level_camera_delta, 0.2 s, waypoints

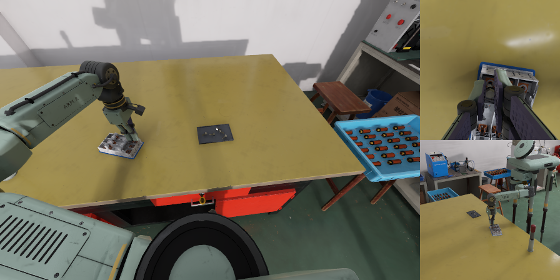R -298 483 422, 0 100 -1, -7 -1 -100, 9. Base. Camera 545, 0 77 63, 100 0 0

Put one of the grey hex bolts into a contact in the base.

R500504500500500500497
